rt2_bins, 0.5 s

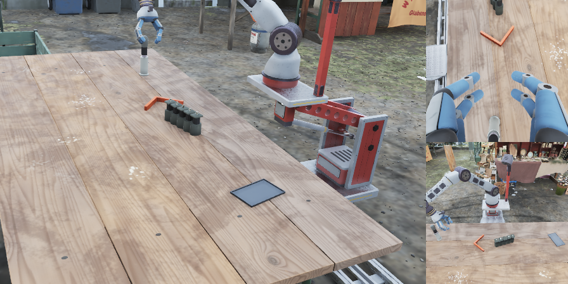R 781 -378 980, 6 49 -87, 100 -9 1, 55, tips 18 -37 147, 18 34 147, -18 34 147, -18 -34 147. Base. Camera 1535 1700 1544, -43 -79 -44, -89 44 7

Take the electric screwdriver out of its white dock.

0 111 41 135 58 135 138 155 128 130 128 128 128 127 128 127 128 128 129 128 128 128 128
